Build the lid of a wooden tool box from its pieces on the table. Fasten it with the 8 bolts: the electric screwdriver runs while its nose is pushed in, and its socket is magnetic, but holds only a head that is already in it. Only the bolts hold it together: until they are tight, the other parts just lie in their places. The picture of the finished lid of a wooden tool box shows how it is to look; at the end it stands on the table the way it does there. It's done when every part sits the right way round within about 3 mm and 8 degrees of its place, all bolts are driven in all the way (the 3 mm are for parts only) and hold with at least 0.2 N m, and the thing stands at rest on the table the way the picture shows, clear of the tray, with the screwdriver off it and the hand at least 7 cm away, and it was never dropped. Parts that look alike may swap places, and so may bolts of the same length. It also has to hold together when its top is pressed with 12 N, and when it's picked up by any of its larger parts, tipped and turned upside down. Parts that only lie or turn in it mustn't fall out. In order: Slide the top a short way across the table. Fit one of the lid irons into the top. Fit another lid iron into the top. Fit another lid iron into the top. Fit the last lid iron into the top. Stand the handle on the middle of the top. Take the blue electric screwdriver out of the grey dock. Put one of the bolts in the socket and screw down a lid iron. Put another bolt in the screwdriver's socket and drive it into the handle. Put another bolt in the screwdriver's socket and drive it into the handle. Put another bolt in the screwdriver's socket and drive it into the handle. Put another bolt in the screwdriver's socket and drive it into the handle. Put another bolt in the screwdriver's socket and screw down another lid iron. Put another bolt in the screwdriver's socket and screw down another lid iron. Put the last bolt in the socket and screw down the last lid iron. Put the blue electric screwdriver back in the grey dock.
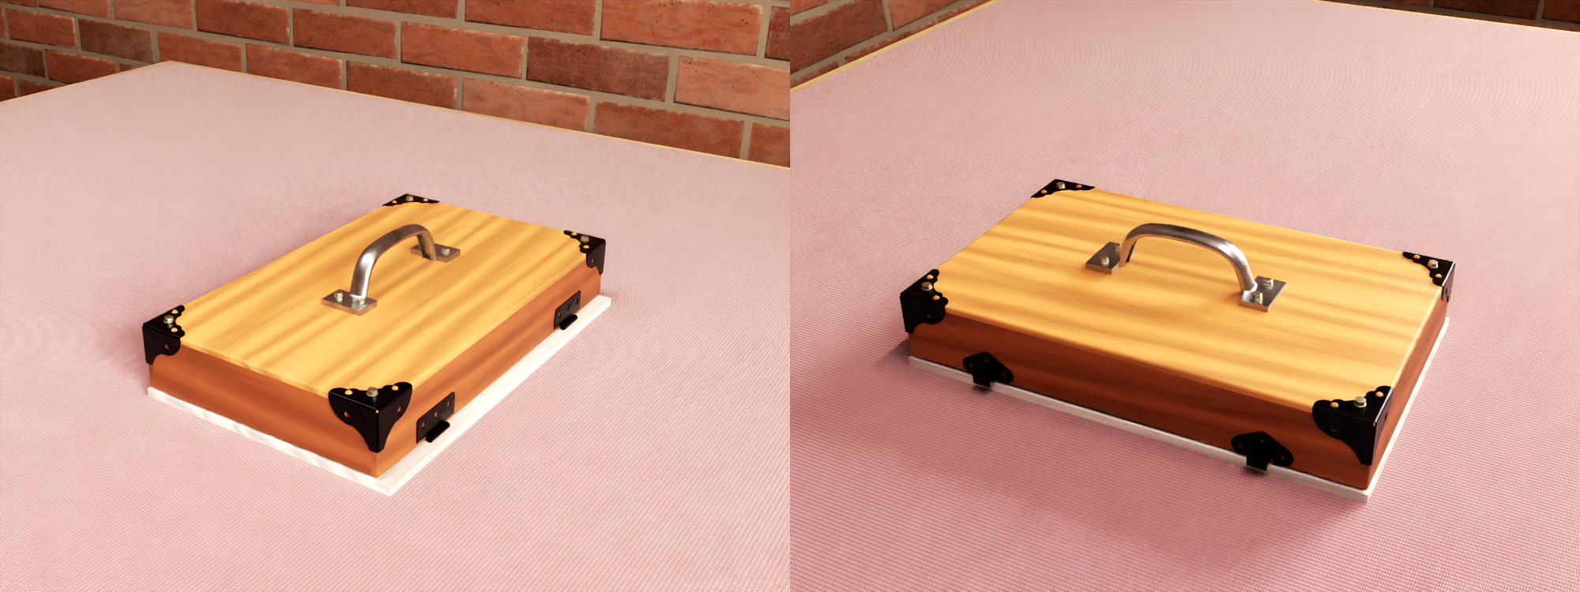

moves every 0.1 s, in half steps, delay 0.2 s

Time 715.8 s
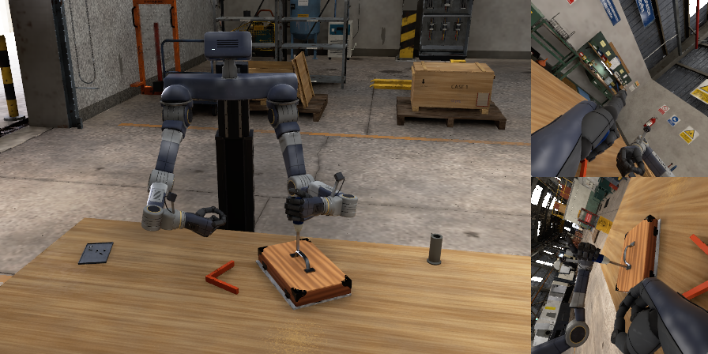C520 R461686667567494574569541441000t517540606i519550607m507545562r490543556l478542551e400680722 L510669655404492527526515596000t564404580i522461575m505463575r489465574l471454576e532690734

L500506500
hold
hold
L501506501
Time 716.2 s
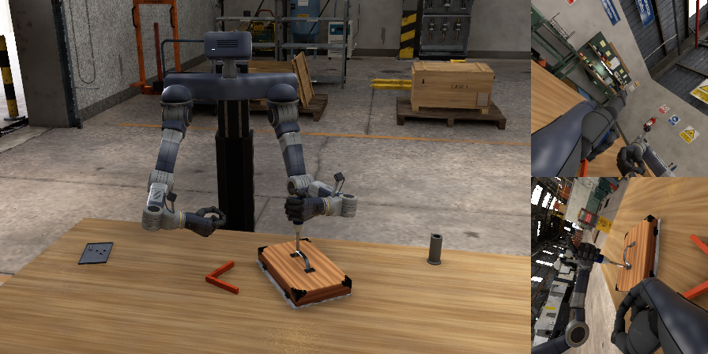C520 R461686667567494574569541441000t517540606i519550607m507545562r490543556l478542551e400680722 L510670655404492527526515596000t564404580i522461575m505463575r489465574l471454576e532690734

hold
hold
hold
hold
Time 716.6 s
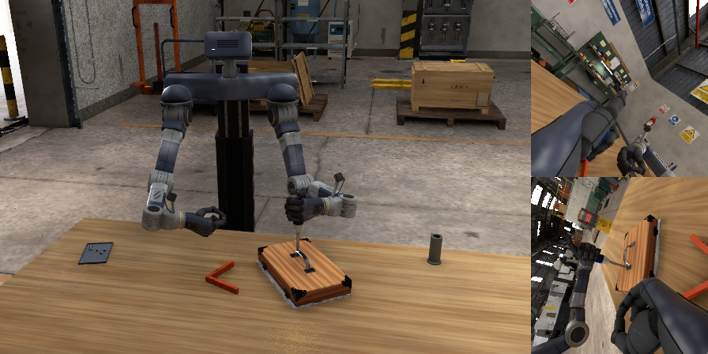C520 R461686667567494574569541441000t517540606i519550607m507545562r490543556l478542551e400680722 L510670655404492527526515596000t564404580i522461575m505463575r489465574l471454576e532690734

L500506503
hold
L500506500
L500506500
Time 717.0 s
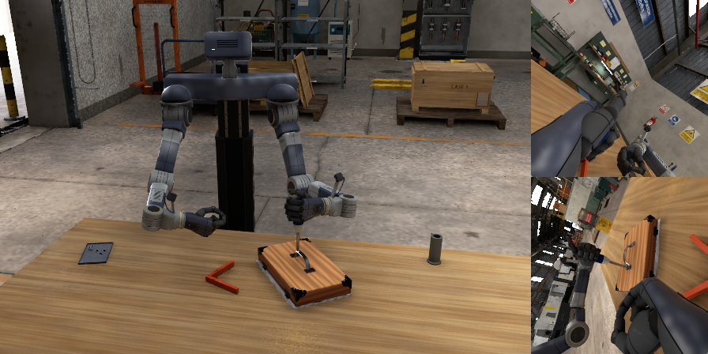C520 R461686667567494574569541441000t517540606i519550607m507545562r490543556l478542551e400680722 L510670655404492527526515596000t564404580i522461575m505463575r489465574l471454576e532690734

R501500501
hold
L501506501
hold
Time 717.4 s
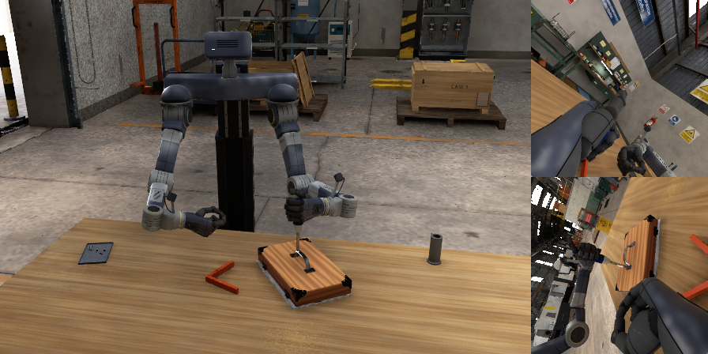C520 R462686667567494574569541441000t517540606i519550607m507545562r490543556l478542551e400680722 L510670655404492527526515596000t564404580i522461575m505463575r489465574l471454576e532690734

L501508501
hold
hold
hold
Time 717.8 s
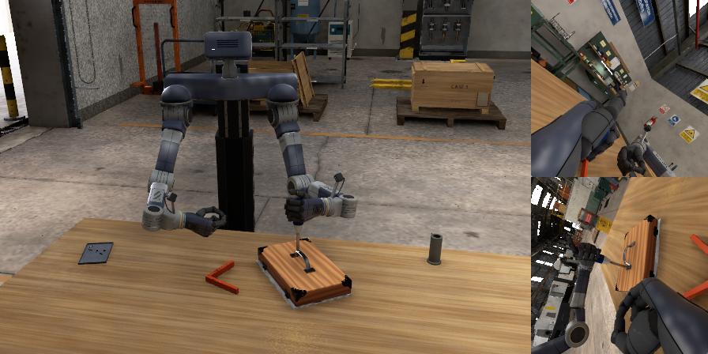C520 R462686667567494574569541441000t517540606i519550607m507545562r490543556l478542551e400680722 L510670655404492527526515596000t564404580i522461575m505463575r489465574l471454576e532690734

hold
hold
hold
hold
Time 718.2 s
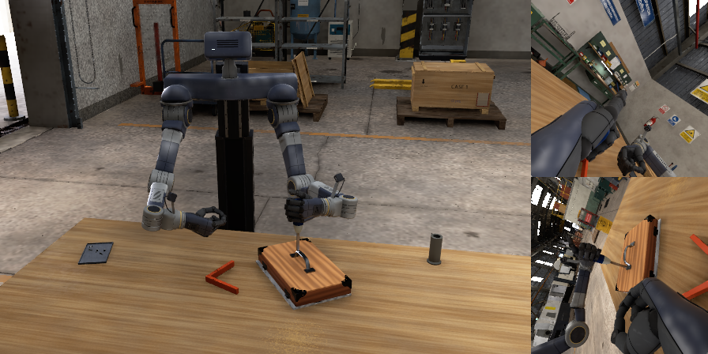C520 R462686667567494574569541441000t517540606i519550607m507545562r490543556l478542551e400680722 L510670655404492527526515596000t564404580i522461575m505463575r489465574l471454576e532690734

L501508501
hold
hold
hold
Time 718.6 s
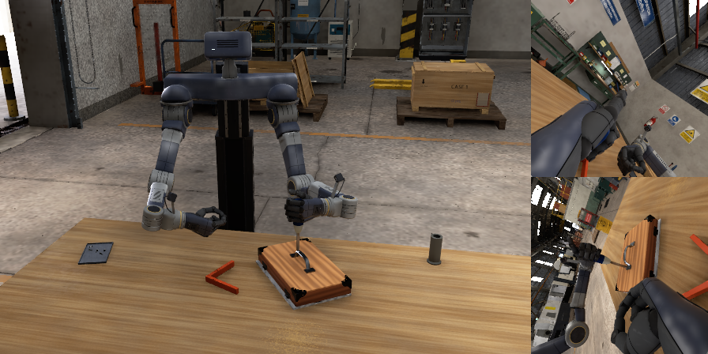C520 R462686667567494574569541441000t517540606i519550607m507545562r490543556l478542551e400680722 L510670655404492527526515596000t564404580i522461575m505463575r489465574l471454576e532690734

hold
hold
hold
hold
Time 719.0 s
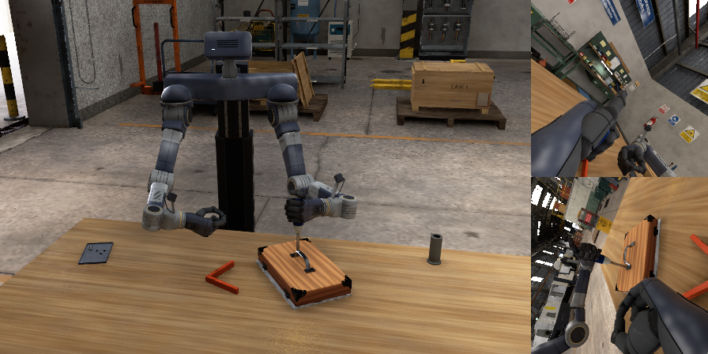C520 R462686667567494574569541441000t517540606i519550607m507545562r490543556l478542551e400680722 L510671655404492527526515596000t564404580i522461575m505463575r489465574l471454576e532690734

hold
hold
hold
hold
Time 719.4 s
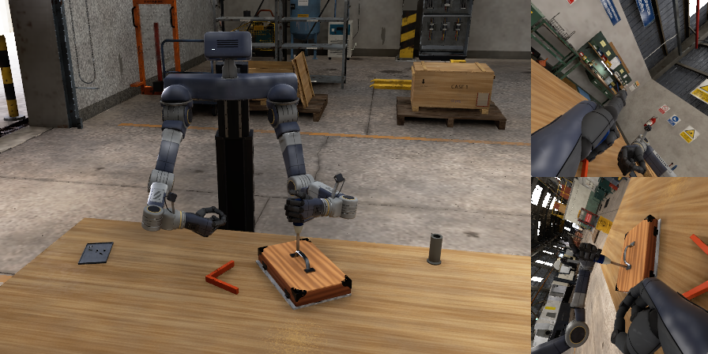C520 R462686667567494574569541441000t517540606i519550607m507545562r490543556l478542551e400680722 L510671655404492527526515596000t564404580i522461575m505463575r489465574l471454576e532690734

Le456490474
hold
L496508502l500501498
Li500500494
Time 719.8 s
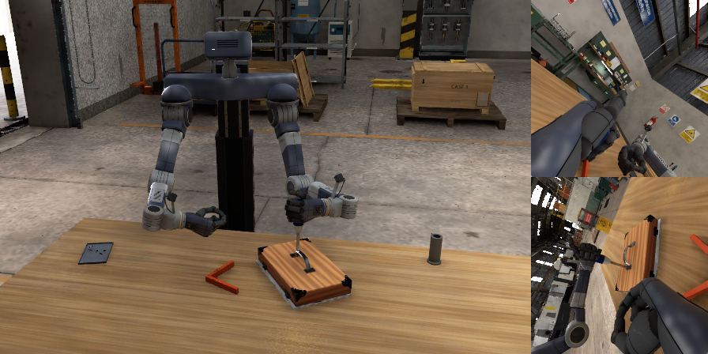C520 R462686667567494574569541441000t517540606i519550607m507545562r490543556l478542551e400680722 L510670655404492527525515596000t564404580i522461575m505463575r489465574l471454576e527689731

hold
hold
hold
L501508501
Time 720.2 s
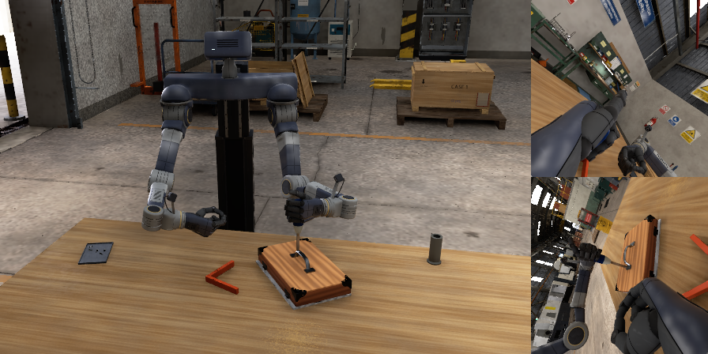C520 R462686667567494574569541441000t517540606i519550607m507545562r490543556l478542551e400680722 L510671654404492526525515596000t564404580i522461575m505463575r489465574l471454576e526689731

hold
hold
hold
hold
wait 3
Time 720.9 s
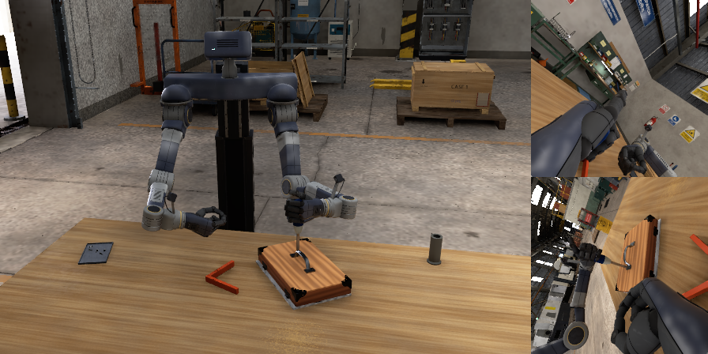C520 R462686667567494574569541441000t517540606i519550607m507545562r490543556l478542551e400680722 L510671654404492527526515596000t564404580i522461575m505463575r489465574l471454576e527689731

L501504501
L501500501
L501496501501498501500
L500492500501492501500m500498493
L499492499499490501500
L500488500499492501500
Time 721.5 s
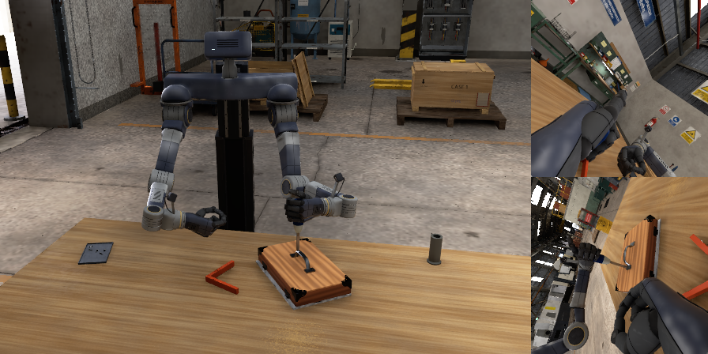C520 R462686667567494574569541441000t517540606i519550607m507545562r490543556l478542551e400680722 L510670654403492524523514596000t564404580i522461575m505463575r489465574l471454576e526690732

L500486503500500500500m500498492
L499486507499510499500
L499490507499510499500
L499490504499502499500i500499494r499498493
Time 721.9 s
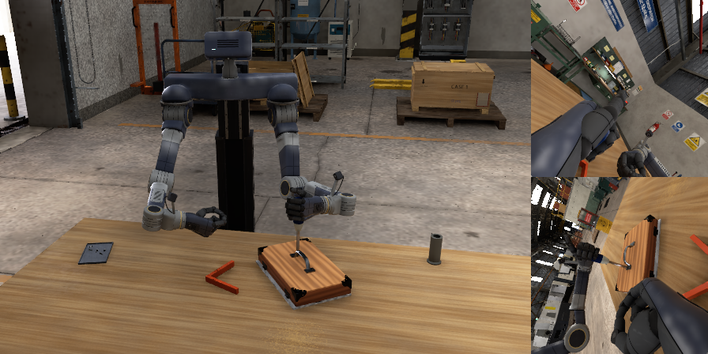C520 R462686667567494574569541441000t517540606i519550607m507545562r490543556l478542551e400680722 L510668654403491524523514596000t564404580i522461575m505464575r489465574l471454576e526690732

L499492501499496499500
hold
hold
Lr500498493
